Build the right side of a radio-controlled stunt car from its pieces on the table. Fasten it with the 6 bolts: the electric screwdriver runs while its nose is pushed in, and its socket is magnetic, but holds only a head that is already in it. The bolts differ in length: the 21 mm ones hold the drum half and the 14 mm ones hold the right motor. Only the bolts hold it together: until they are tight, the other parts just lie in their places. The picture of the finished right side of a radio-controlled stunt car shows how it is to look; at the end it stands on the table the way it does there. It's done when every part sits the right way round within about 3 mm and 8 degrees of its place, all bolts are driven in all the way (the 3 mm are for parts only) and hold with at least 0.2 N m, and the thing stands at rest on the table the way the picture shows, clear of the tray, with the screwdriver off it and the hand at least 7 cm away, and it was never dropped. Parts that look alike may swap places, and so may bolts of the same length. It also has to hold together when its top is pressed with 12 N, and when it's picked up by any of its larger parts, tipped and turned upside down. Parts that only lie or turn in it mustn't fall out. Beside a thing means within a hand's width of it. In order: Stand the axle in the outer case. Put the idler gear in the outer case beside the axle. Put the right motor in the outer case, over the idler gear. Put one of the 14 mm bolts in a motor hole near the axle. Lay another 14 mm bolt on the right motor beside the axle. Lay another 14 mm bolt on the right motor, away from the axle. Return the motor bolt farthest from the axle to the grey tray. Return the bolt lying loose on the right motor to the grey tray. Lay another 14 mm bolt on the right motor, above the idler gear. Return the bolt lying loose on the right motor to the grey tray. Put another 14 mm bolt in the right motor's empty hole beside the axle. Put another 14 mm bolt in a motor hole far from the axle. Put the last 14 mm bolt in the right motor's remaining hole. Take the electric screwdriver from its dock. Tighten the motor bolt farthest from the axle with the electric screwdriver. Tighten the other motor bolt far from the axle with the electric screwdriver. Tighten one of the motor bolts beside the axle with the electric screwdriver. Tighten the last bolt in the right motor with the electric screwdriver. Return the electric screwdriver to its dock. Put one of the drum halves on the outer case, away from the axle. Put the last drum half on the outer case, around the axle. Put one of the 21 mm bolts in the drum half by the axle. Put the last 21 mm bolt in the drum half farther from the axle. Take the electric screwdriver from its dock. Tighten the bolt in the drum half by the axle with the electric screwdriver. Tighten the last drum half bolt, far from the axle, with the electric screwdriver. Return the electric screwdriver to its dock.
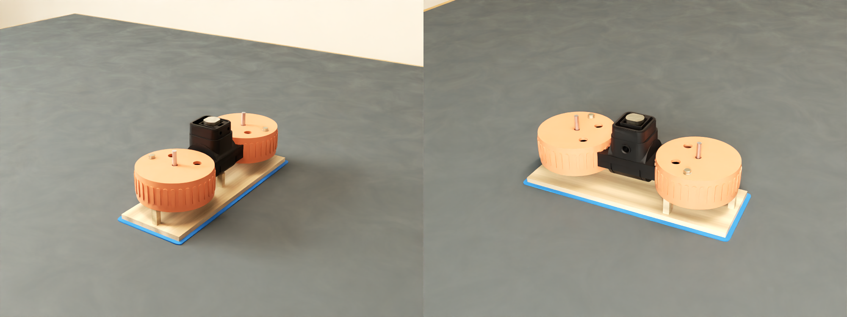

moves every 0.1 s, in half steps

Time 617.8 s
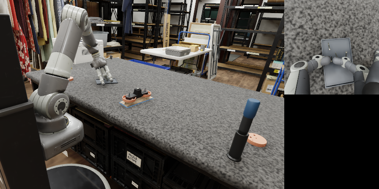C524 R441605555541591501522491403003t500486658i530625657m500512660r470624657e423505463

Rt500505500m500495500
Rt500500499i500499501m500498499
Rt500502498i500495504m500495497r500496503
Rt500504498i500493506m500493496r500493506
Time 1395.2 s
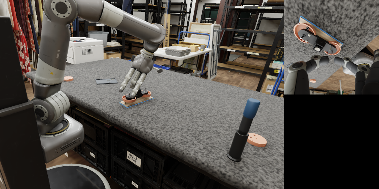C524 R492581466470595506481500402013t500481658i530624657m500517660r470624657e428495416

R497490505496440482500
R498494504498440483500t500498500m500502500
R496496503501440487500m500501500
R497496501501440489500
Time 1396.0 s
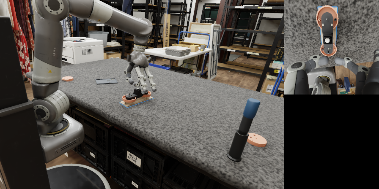C524 R492580466490599488569498428016t500479658i530624657m500519660r470624657e419494419

R497500501501438498500
R497500501502438496500
R497500501502438496500
R497500501503438499500
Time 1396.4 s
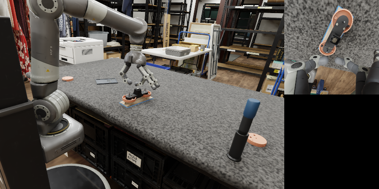C524 R491580466498599487595498469016t500479658i530624657m500519660r470624657e414493420

R497500501503438499500
R498500499504438497500
R498502499503438499500e467500507
R500500500503438499500
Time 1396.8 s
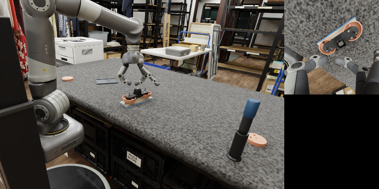C524 R491580466505599490598497517016t500479658i530624657m500519660r470624657e407493421

R500500500503438499500
R498500499503438499500
R500502500504438502500
R500500500504438502500
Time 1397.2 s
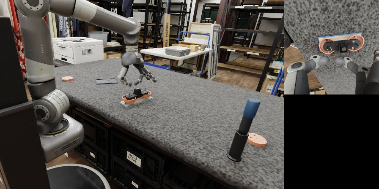C524 R491580466508600496579496561016t500479658i530624657m500519660r470624657e402493421

R498500499504438502500
R498500499502438501500
R500502500503438499500
R500504500504438500500
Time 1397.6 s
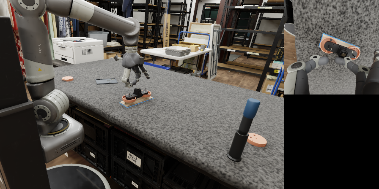C524 R491581466508600502541495591016t500479658i530624657m500519660r470624657e400493420

R500506500505438503500
R502510501505438503500
R500512500505438503500
R500510500505438503500
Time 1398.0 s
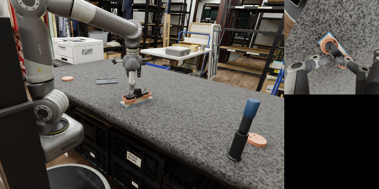C524 R491583467503600509494491599016t500479658i530624657m500519660r470624657e401493418

R500512500505438503500
R500512500504438505500
R500512500504438505500
R503512499504440505500
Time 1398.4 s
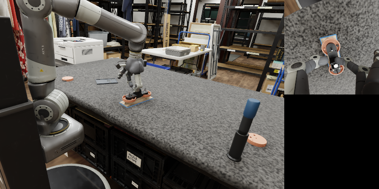C524 R491585467495599513449486585016t500479658i530624657m500519660r470624657e407493418

R502512501503446506500
R502514501502456505500
R502514501501466503500
R500510500501476503500
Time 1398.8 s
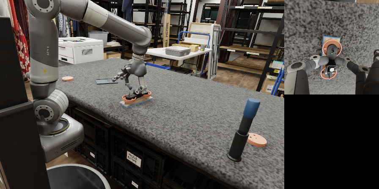C524 R491588467488599511425483564016t500479658i530624657m500519660r470624657e413493418

R500506500501488503500
R500504500500494500500
hold
hold
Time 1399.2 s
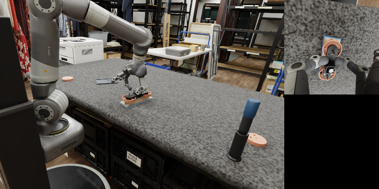C524 R491589467487599511423483561016t500479658i530624657m500519660r470624657e415493418

hold
hold
hold
hold
hold
hold
hold
R500502500
hold
R500500500
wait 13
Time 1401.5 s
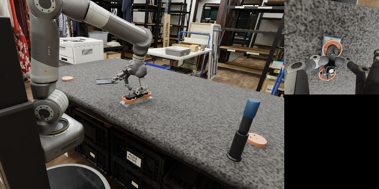C524 R491589467487599511423483561016t500479658i530624657m500519660r470624657e415493418

R500504500
R500508500
R500512500
R500516500
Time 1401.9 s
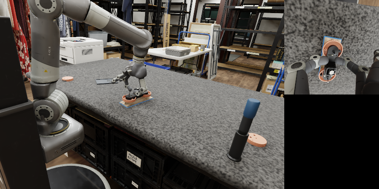C524 R491591467487599511423483561016t500479658i530624657m500519660r470624657e415493418

R500518500
R498516499
R500512500
R499508502
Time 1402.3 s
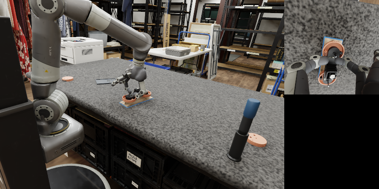C524 R491595467487599511423483561016t500479658i530624657m500519660r470624657e416493418

R500506500
hold
hold
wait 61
R500502500
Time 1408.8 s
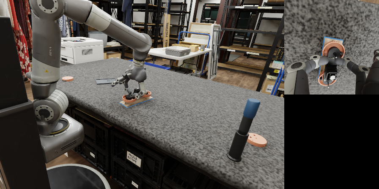C524 R491595467487599511423483561016t500479658i530624657m500519660r470624657e416493418

hold
R500502500
hold
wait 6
Rt500505500m500495500
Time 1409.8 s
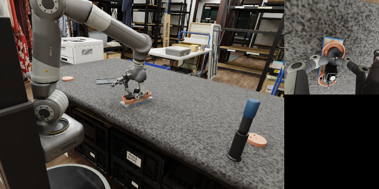C524 R491595467487599511423483561016t500479658i530624657m500519660r470624657e417493418

hold
Rt500505500m500495500
Rt500499500m500499500
Rt500501499i500498502m500497498r500498502
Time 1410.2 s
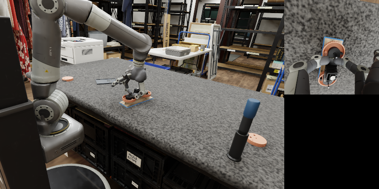C524 R491595467487599511423483561010t500482658i530624657m500515661r470624657e417493418

Rt500502498i500493506m500495497r500493506
hold
Ri500492506r500492506
Ri500492506r500492506
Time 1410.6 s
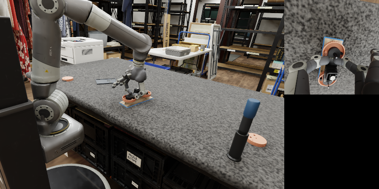C524 R491595467487599511423483561010t500482658i530617663m500515660r470617663e417493418

Ri500492506m500496498r500492506
Ri500492505r500492505
Ri500493505r500495503
Ri500494503r500497502
